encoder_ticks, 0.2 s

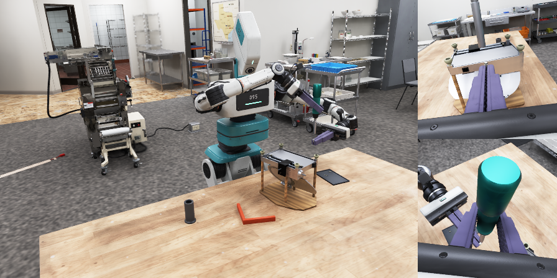R joints 109 17 -78 103 -104 67 49, 494 121 378, 55 54 -64, 71 -71 0, 31. L joints 48 60 -54 94 -31 57 -84, 480 120 215, 9 -98 -16, -100 -9 0, 2. Torso joints 308. Base. Camera 1533 -942 768, -85 41 -34, 45 89 -5
3284,2238,1159,3217,860,2811,2605,31,2592,2726,1433,3122,1700,2696,1088,2,308,0,0,2048

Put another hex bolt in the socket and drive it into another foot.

3283,2236,1158,3216,857,2809,2606,0,2592,2726,1432,3123,1700,2696,1088,0,308,0,0,2048
